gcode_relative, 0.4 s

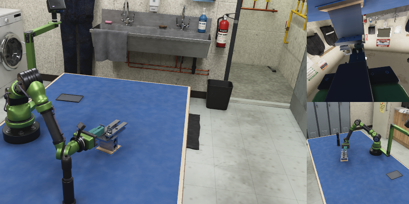R 413 -49 116, 41 91 0, -91 41 -2, 6. Camera 770 -1210 832, -10 90 -42, 99 14 6

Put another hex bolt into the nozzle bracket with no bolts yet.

G91 G1 X-1.5 Y-1.4 Z0.5 A0.0 B0.0 C0.0 S0.0
